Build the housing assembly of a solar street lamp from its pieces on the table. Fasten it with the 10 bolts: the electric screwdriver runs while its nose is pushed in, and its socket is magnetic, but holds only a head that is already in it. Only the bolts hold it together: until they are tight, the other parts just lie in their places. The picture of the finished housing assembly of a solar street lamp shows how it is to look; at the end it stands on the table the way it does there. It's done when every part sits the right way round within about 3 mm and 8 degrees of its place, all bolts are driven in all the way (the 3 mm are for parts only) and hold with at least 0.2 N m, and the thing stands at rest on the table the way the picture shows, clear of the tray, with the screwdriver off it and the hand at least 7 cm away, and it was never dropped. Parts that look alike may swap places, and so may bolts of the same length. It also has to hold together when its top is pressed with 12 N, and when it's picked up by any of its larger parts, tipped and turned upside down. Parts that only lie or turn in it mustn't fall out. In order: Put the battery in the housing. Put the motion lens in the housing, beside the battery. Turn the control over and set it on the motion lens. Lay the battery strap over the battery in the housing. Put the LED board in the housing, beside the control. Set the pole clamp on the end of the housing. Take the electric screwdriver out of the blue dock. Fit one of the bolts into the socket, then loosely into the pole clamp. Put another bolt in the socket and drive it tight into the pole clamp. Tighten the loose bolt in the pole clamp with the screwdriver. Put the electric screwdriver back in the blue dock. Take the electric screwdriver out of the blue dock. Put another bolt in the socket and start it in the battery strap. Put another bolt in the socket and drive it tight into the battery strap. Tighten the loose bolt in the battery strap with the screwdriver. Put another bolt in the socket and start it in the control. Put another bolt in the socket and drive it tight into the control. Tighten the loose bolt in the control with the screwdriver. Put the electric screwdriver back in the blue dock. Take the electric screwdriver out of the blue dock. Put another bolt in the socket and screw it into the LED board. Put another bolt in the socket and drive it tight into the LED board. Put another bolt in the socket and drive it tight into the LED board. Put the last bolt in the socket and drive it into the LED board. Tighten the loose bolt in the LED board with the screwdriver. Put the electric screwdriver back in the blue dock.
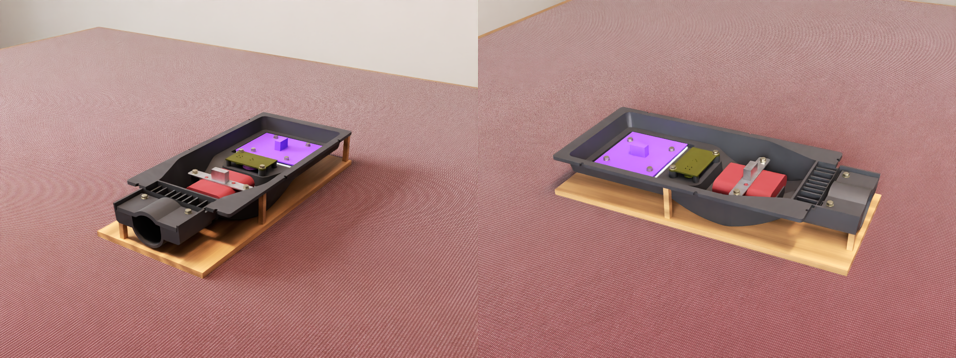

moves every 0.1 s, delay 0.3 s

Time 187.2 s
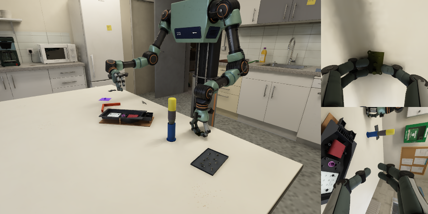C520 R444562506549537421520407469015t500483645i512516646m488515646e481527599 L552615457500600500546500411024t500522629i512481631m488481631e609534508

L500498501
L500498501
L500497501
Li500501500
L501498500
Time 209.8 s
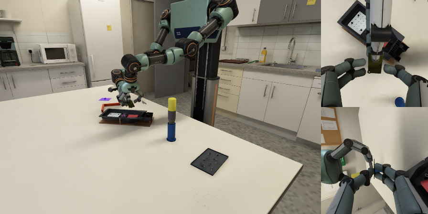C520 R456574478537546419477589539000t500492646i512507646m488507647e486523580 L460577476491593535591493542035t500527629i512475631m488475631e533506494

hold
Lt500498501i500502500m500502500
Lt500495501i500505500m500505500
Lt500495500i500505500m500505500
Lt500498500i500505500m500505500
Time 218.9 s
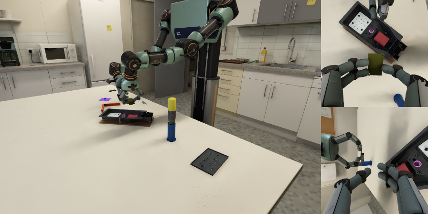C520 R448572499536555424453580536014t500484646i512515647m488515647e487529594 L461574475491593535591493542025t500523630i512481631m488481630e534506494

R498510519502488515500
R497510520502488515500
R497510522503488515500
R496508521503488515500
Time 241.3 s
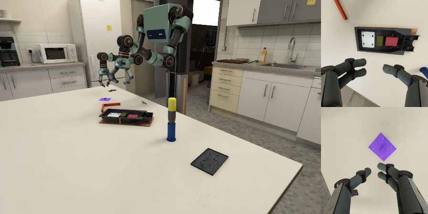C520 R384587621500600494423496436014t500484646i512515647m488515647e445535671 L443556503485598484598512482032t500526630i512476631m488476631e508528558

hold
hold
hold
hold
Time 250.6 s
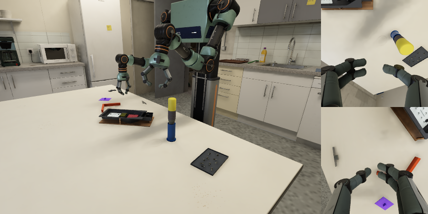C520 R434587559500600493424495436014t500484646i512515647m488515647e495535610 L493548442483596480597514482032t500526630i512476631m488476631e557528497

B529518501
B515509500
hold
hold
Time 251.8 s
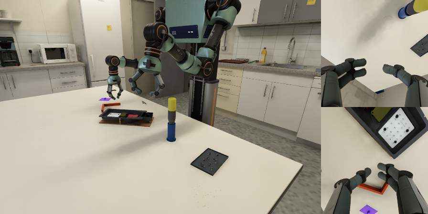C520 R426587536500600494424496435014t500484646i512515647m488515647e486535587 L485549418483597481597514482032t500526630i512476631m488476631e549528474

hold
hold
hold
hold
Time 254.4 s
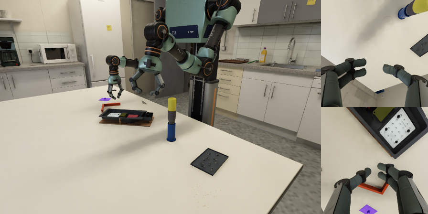C520 R426587536500600494426496433014t500484646i512515647m488515647e487535587 L485549418483597481597514482032t500526630i512476631m488476631e549528474

R510501514500480499500
R510502513500480499500
R509502512500480499500
R509502512501480499500
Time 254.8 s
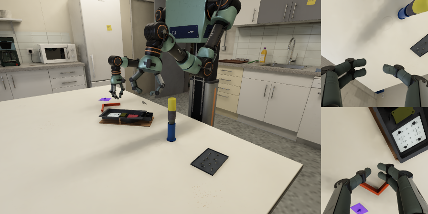C520 R430588541502600494444497417014t500484646i512515647m488515647e489536591 L485549418483597481597514482032t500526630i512476631m488476631e549528474

R509502512500480500500
R509502513500481500500
R510502514500480499500
R510501513500480499500
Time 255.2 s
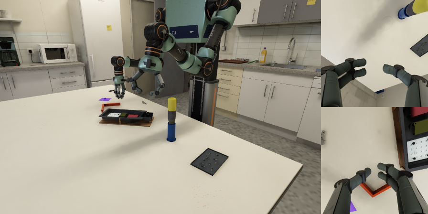C520 R434589547505600496470498405014t500484646i512515647m488515647e491536597 L485549418483597481597514482032t500526630i512476631m488476631e549528474

R510502513500480499500
R510501512500480499500
R511502512500480499500
R511501512500480499500
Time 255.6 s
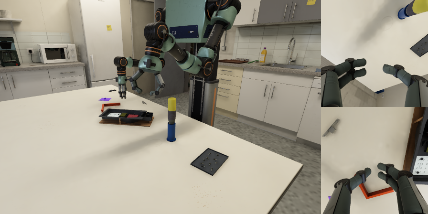C520 R437590552507600497498497400014t500484646i512515647m488515647e494536603 L485549418483597481597514482032t500526630i512476631m488476631e549528474

R510501513500480499500
R510501513500480499500
R509501513499481499500
R509502514499480499500
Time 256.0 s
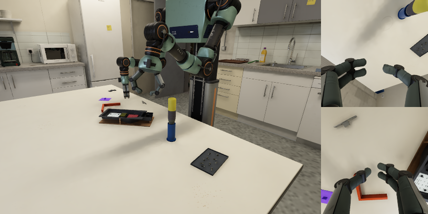C520 R441591558509600500526497404014t500484646i512515647m488515647e496535608 L485549418483597481597514482032t500526630i512476631m488476631e549528474

R509502513499480499500
R509502513500480499500
R510501513500480499500
R510501512500480499500
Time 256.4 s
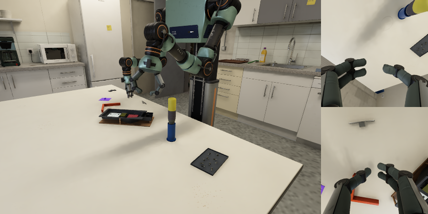C520 R444592563510600501552496415014t500484646i512515647m488515647e498533615 L485549418483597481597514482032t500526630i512476631m488476631e549528474

R510501513499480499500
R509501512499480499500
R509502512499480499500
R509502511499480499500
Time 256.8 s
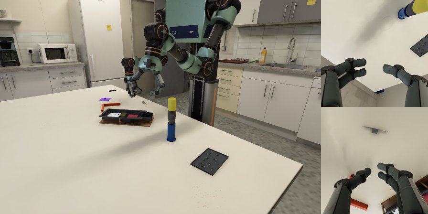C520 R448593569510599504574495433014t500484646i512515647m488515647e500531621 L485549418483597481597514482032t500526630i512476631m488476631e549528474

R510502512499480499500
R510501513500480499500
R509501513500480499500
R509501513499480498500
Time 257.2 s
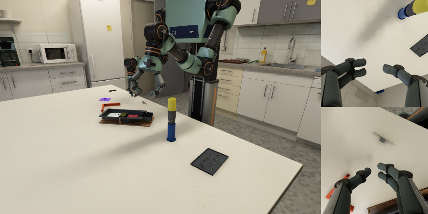C520 R451594574511599505590493457014t500484646i512515647m488515647e501528627 L485549418483597481597514482032t500526630i512476631m488476631e549528474

R511502513499480498500
R510502513499480499500
R510502513499480499500
R510501512499480499500
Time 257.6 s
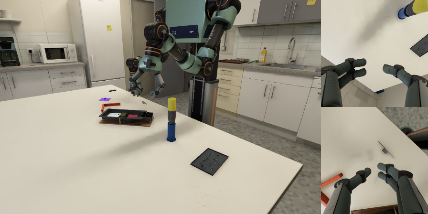C520 R454595579511599507598490484014t500484646i512515647m488515647e502524633 L485549418483597481597514482032t500526630i512476631m488476631e549528474

R510501512499480499500
R510502512499480499500
R510502512499480498500
R509501511498480498500
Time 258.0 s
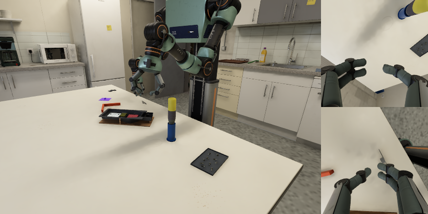C520 R457596584510599509599489513014t500484646i512515647m488515647e503520639 L485549418483597481597514482032t500526630i512476631m488476631e549528474

R509501512498480498500
R508506510499483499500
R507514509499487499500
R506518505500492500500
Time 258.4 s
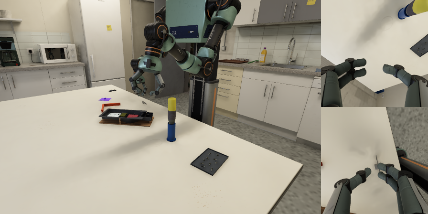C520 R460597588509599510590487541014t500484646i512515647m488515647e503516645 L485549418483597481597514482032t500526630i512476631m488476631e549528474

R504516502
R502511500
R501504500
hold
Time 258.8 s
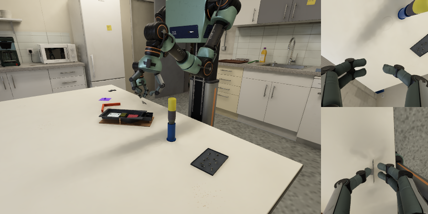C520 R463603591509599511582487555014t500484646i512515647m488515647e506515645 L485549418483597481597514482032t500526630i512476631m488476631e549528474

hold
hold
hold
hold
hold
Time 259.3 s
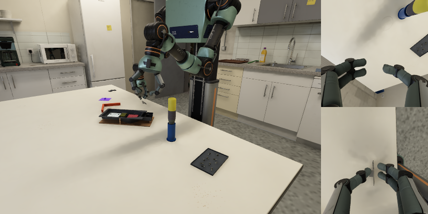C520 R463605591509599511583487555014t500484646i512515647m488515647e508517643 L485549418483597481597514482032t500526630i512476631m488476631e549528474

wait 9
R501501501
R500507501500501500500
R499512502499502500500
R499512501499502501500
R500511501
R501509500
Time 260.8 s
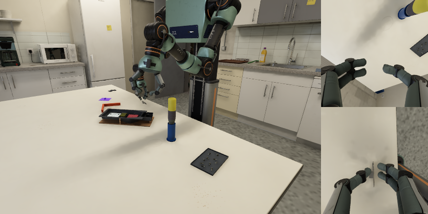C520 R463607591509599511583487554014t500484646i512515647m488515647e509517643 L485549418483597481597514482032t500526630i512476631m488476631e549528474

R502508501
hold
hold
hold
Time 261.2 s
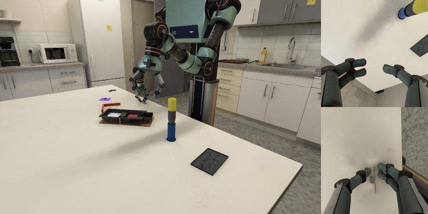C520 R462611591508599510584488553013t500485645i512515647m488515647e510519640 L485549418483597481597514482032t500526630i512476631m488476631e549528474

Rt500498501
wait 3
R502501501t500500501i500497500m500497500
R502500501t500503501i500494500m500494500
R502500501t500504501
Rt500505500i500494500m500494500
R503500501t500506500i500494500m500494500
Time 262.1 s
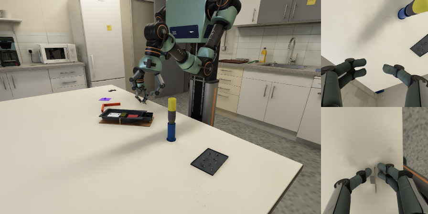C520 R462611591507599510584489553013t500485645i512515647m488515647e510519640 L485549418483597481597514482032t500526630i512476631m488476631e549528474

R503500502t500506500
Rt500506499
Rt500503498i500497498m500497498
Rt500505497i500496497m500495497
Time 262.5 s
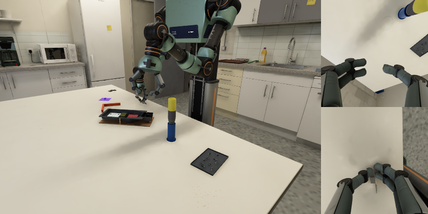C520 R462611591508599510584488553001t500489646i512507647m488507647e510519640 L485549418483597481597514482032t500526630i512476631m488476631e549528474

hold
R501499500t500506498i500495499
Ri500495499
hold
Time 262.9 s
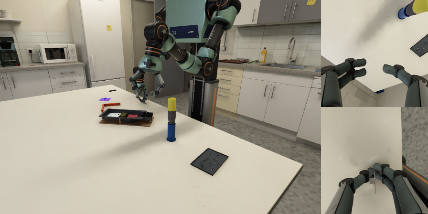C520 R462611591508599510584488553000t500491646i512506647m488506647e510519640 L485549418483597481597514482032t500526630i512476631m488476631e549528474

Rt500508497i500493497m500494498
Rm500493498
R501499500501500500500
Rt500508496
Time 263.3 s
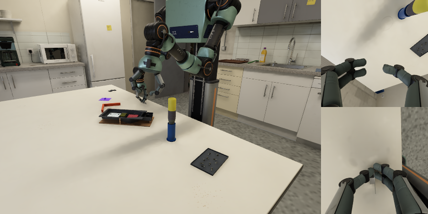C520 R462611591508599510584488553000t500491646i512505647m488506647e510519640 L485549418483597481597514482032t500526630i512476631m488476631e549528474

Rm500493497
Ri500493497
hold
hold
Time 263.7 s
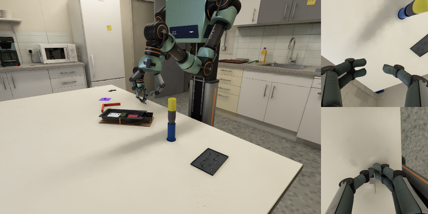C520 R462611591508599511584487553000t500491646i512505647m488505647e511520640 L485549418483597481597514482032t500526630i512476631m488476631e549528474

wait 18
R500493500t500508497
R500484500
R500472499
R501464498500502499500
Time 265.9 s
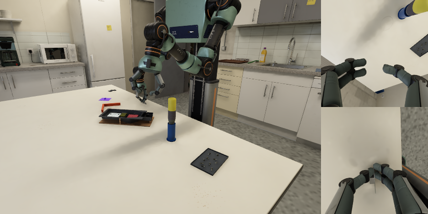C520 R462611591508599511584487553000t500491645i512505647m488505647e511520640 L485549418483597481597514482032t500526630i512476631m488476631e549528474

R500462492499507499500
R499468487499513499500
R497479482499517498500
R496487479499519498500
